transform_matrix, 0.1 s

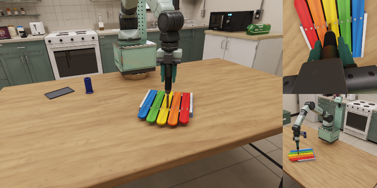R 554 -17 171, 0 0 -100, -56 -83 1, 34. Camera 1168 -337 431, -86 28 -43, 32 95 -4
matrix: 0.825 -0.565 -0.003 0.554 -0.565 -0.825 -0.004 -0.017 -0.001 0.005 -1.000 0.171; gripper: 0.034

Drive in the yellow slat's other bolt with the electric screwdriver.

matrix: 0.825 -0.565 -0.004 0.554 -0.565 -0.825 -0.002 -0.017 -0.002 0.004 -1.000 0.166; gripper: 0.024
